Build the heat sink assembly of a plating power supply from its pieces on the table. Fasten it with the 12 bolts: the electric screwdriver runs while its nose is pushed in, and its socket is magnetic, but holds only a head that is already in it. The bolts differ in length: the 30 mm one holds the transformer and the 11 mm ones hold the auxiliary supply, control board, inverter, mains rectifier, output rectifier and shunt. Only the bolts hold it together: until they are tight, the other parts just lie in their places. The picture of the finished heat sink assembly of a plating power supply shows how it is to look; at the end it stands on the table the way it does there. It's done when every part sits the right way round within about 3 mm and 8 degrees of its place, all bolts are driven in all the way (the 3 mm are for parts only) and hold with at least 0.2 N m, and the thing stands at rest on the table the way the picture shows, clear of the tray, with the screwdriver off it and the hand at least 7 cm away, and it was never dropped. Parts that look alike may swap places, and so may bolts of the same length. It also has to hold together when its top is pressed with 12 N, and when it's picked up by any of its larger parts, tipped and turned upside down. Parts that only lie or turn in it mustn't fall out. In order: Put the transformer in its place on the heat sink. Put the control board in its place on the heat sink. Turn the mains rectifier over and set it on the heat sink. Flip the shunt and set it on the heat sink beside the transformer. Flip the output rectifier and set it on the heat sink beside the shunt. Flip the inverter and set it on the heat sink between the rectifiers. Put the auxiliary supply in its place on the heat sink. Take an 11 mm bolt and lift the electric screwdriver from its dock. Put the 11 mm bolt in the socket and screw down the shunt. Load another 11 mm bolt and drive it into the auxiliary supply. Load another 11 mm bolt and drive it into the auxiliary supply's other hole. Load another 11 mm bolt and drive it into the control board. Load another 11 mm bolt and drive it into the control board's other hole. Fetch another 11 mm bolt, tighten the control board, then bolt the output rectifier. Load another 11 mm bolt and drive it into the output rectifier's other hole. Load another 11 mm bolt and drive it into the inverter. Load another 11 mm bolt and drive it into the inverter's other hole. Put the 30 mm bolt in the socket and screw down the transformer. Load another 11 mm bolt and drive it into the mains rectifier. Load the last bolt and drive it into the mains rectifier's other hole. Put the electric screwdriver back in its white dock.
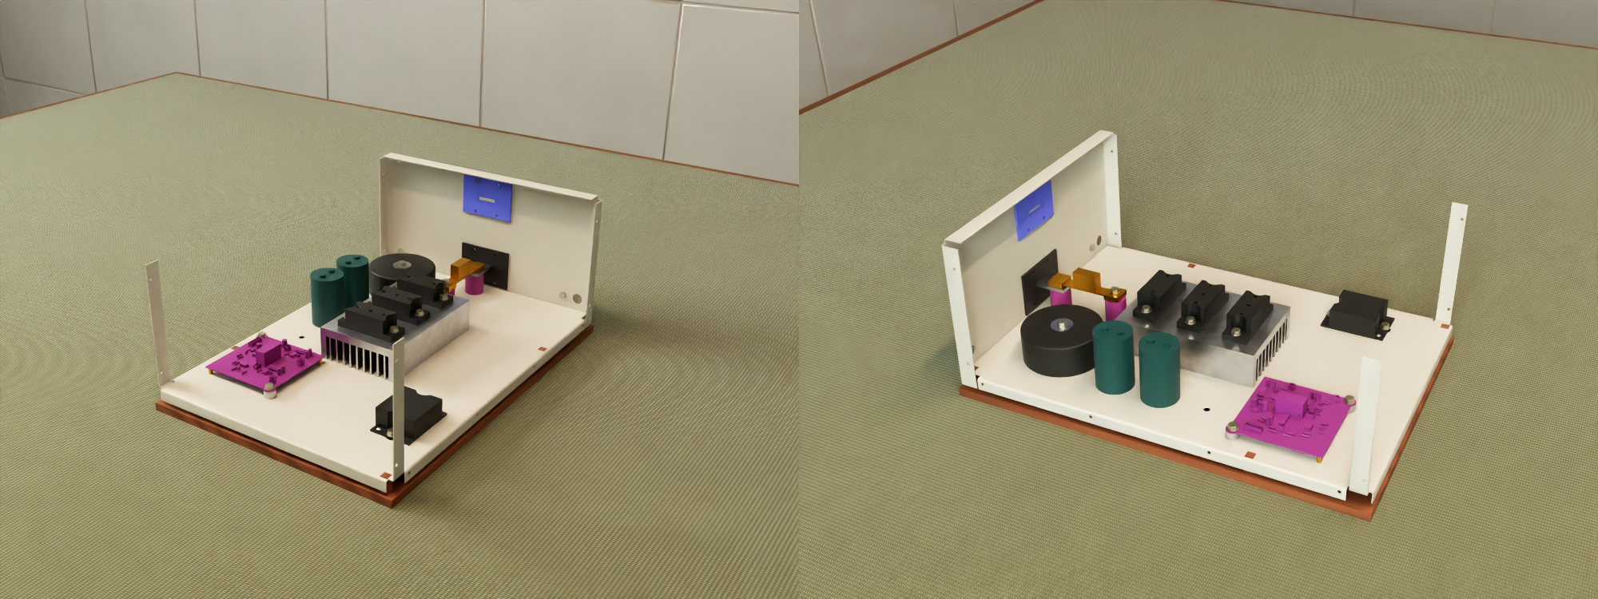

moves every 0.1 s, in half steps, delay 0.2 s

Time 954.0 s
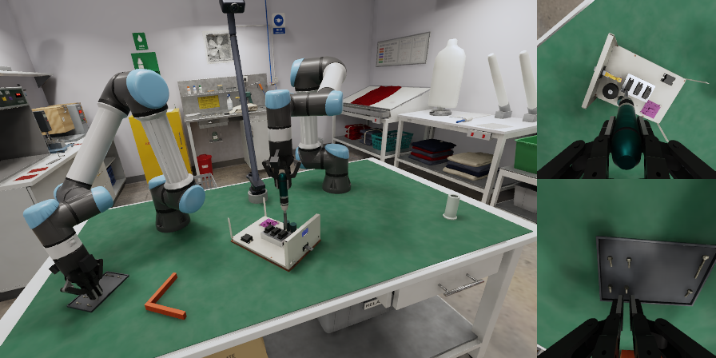C522 R354643395519598496519500598008 L502590452500600499404500527030

hold
hold
hold
hold
hold
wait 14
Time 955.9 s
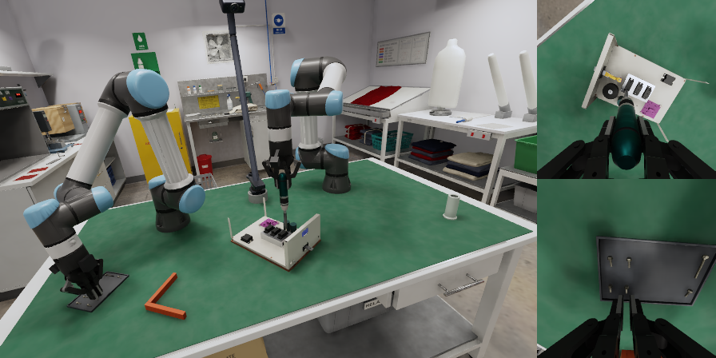C522 R354643395518598496519500598008 L502590452500600499404500527030

hold
hold
hold
hold
hold
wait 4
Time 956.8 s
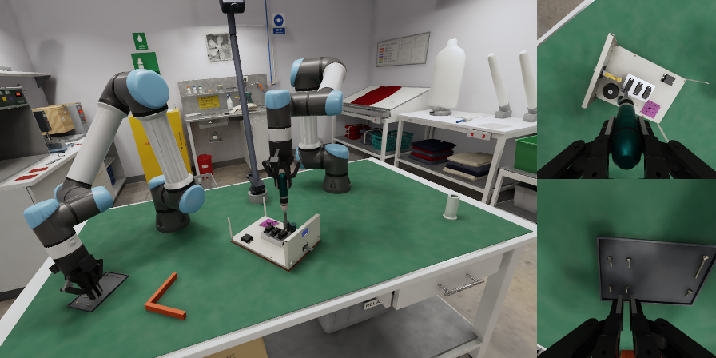C522 R354643395518598496519500598008 L502590452500600499404500527030

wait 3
R500504500 L500500500
R500510500500502500500 L500504500
R500514500 L500506500
R500510500 L500506500
R500506500 L500504500
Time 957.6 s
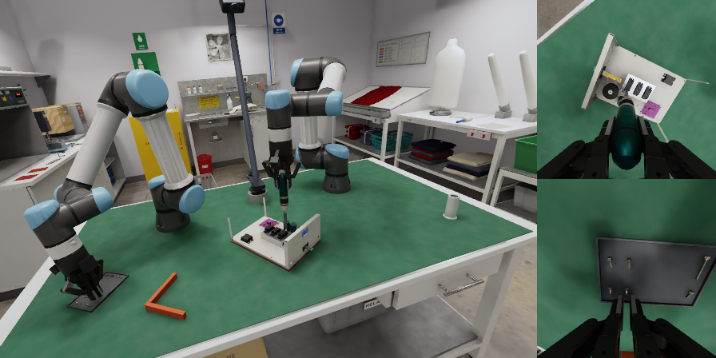C522 R354644395518598496520500598008 L502590452500600499404500527030

R500504500 L500502500
R498504501 L500502500
L500502500
R500502500500500500495 L500502500
L500502500
